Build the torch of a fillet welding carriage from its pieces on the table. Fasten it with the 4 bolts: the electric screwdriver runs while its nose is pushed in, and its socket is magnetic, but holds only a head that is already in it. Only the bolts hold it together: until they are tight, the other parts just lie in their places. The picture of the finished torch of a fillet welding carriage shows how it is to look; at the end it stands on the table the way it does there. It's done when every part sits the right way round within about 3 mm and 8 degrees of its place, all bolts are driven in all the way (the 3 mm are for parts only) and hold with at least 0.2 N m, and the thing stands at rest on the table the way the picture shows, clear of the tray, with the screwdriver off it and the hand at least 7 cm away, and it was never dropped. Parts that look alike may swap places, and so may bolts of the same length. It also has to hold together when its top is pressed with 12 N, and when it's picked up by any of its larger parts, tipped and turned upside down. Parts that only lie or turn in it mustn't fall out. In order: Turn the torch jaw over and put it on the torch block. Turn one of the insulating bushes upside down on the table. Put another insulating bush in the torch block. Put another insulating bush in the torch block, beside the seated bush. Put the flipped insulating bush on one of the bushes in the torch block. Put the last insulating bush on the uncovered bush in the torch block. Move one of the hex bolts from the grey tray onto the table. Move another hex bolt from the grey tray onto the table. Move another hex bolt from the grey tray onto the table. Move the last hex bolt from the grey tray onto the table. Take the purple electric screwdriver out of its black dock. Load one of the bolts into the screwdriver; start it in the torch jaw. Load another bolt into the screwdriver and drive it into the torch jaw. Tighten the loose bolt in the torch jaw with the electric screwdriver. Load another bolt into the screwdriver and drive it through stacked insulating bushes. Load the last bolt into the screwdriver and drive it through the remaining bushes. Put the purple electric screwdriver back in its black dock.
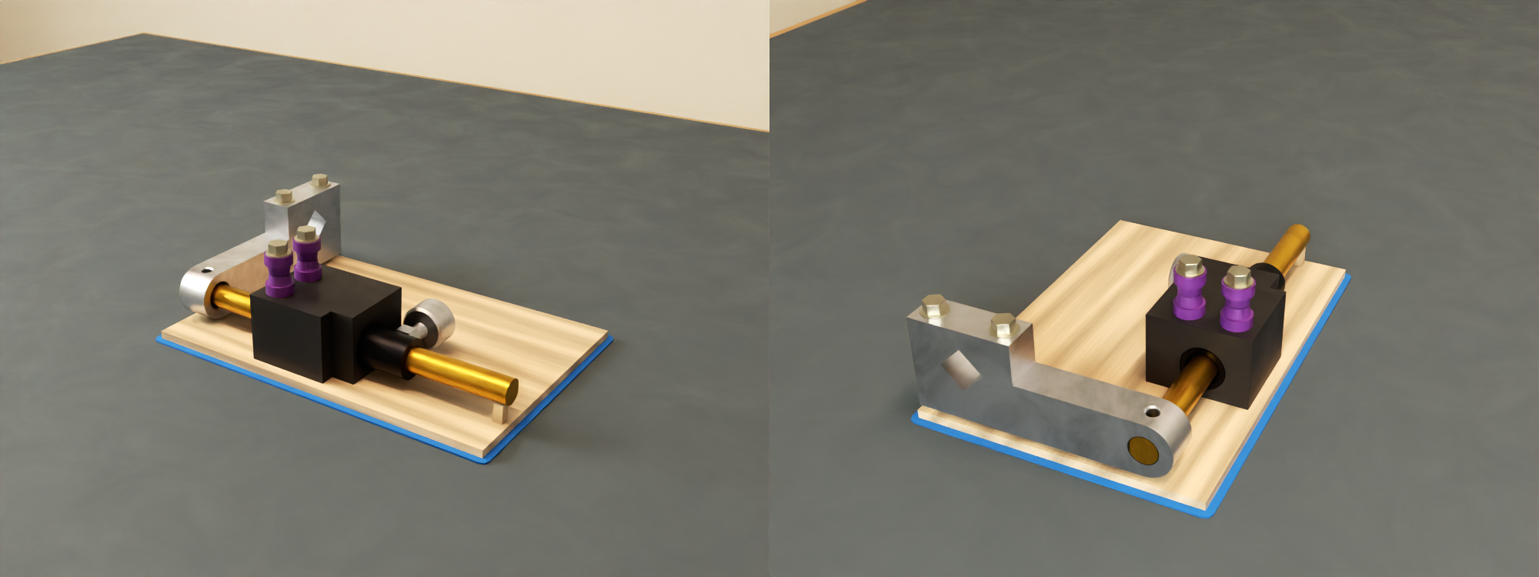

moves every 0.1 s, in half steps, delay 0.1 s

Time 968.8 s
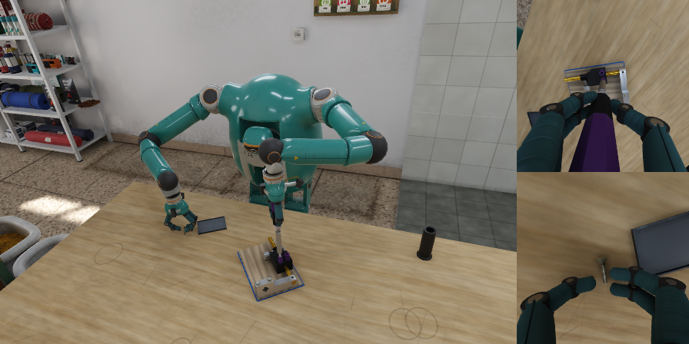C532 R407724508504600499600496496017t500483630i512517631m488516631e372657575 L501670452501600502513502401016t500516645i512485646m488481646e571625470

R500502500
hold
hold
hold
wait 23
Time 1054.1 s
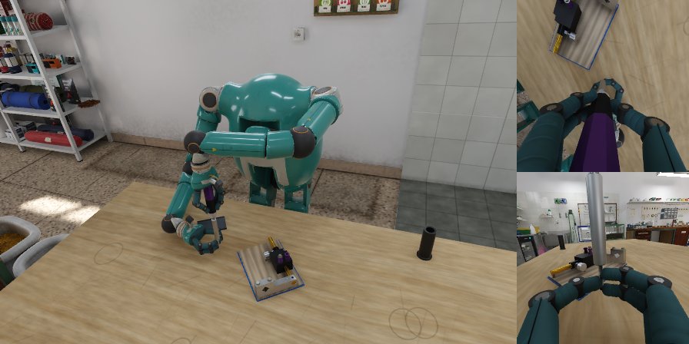C532 R447712472584500446446500416000t500490630i512506631m488506631e411696575 L447670472502600500427502432016t500516645i512485646m488481646e520619475

R500498500
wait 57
Rt500511491i500493496m500493496
Rt500505497i500497499m500497499
Rt500499500i500501500m500501500
Rt500498500i500502500m500502500
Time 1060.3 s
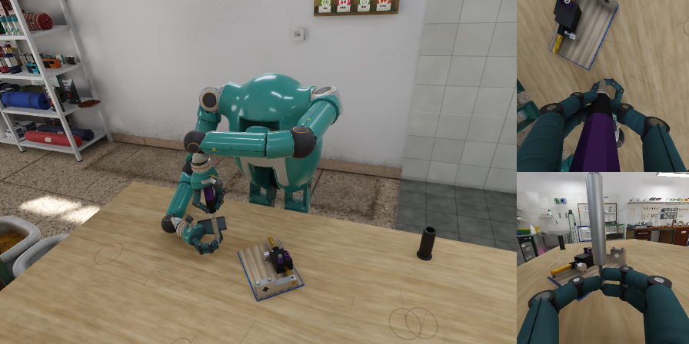C532 R447711472584500446446500416000t500490630i512506631m488506631e411696575 L447670472502600500427502432016t500516645i512485646m488481646e520619475

Rt500496500i500504500m500504500
Rt500495500i500505500m500505500
Rt500493500i500509500m500510500
Rt500496500m500508500
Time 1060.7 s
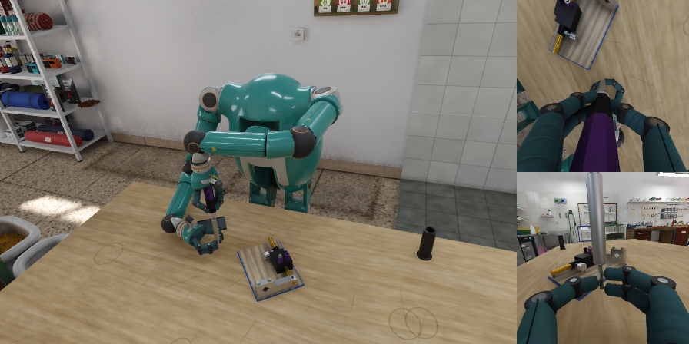C532 R447711472584500446446500416007t500486630i512510631m488510631e411696575 L447670472502600500427502432016t500516645i512485646m488481646e520619475

hold
hold
Rm500500499
Ri500500499
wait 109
R493500505 L507494497
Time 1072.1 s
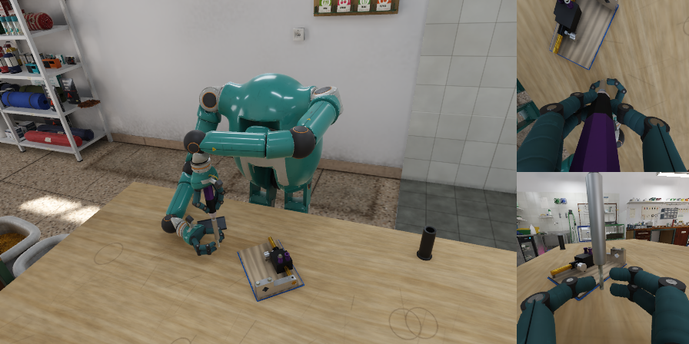C532 R447711472584500446446500416017t500482630i512516630m488516630e411696575 L447670472502600500427502432016t500516645i512485646m488481646e520619475

R484498509 L516490491
R473492518501500502500 L527484487500496500500
R462488529502498506500 L536480483500492500500
R456486535508494514500 L546482481500482500500
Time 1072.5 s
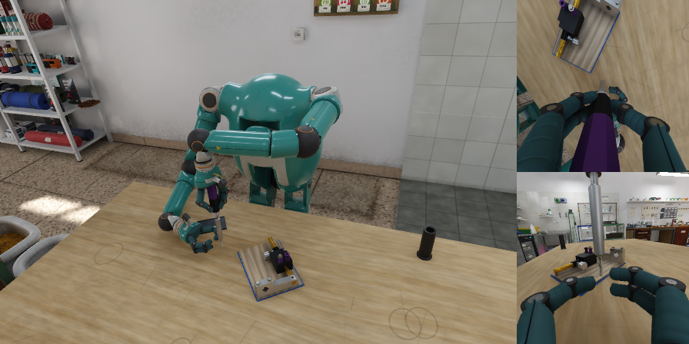C532 R442710476584503446446499416017t500482630i512516630m488516630e407695579 L453667469502600500429501430016t500516645i512485646m488481646e526618473

R457484537514490523500 L553486482500470500500
R450478542520486533500 L566488481500458500500
R444474549523484540500 L580488480502448499500
R440470555524482547500 L588488477502444499500
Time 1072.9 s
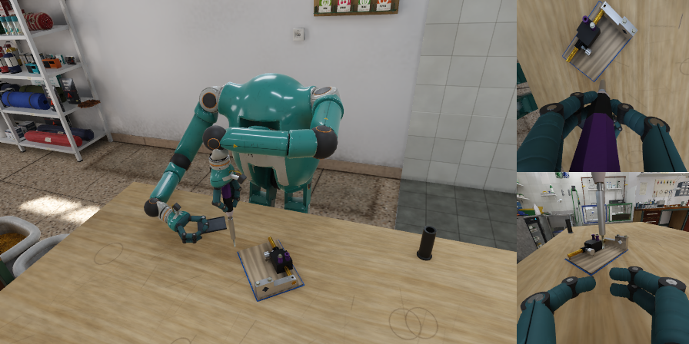C532 R431706485585529456454500411017t500482630i512516630m488516630e392686585 L467664465502600501453501412016t500516645i512485646m488481646e540618469

R440470559523482551500 L587488475500444500500e586490493
R439468557521482552500 L586488478500444500500
R437470558519480551500 L587490481501444497500
R438468560517480551500 L589492480501442497500
